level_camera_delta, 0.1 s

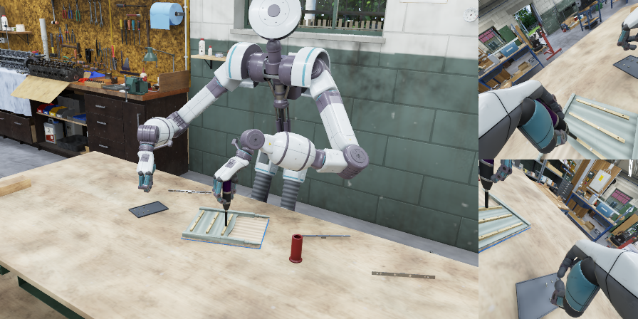R -378 754 1720, 0 100 0, -8 0 -100, 0, tips 24 44 133, 27 73 136, 8 54 93. L -36 696 1537, 0 100 5, 73 -3 69, 23, tips 21 -30 152, 33 -72 154, 9 -75 154. Base. Camera 1608, 1 33 94, 100 -3 0

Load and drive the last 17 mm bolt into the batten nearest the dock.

R500501500500500500501t500500500i500499500m500500500 L500504500500500501485t505463487i498515494m498519491 B500500500
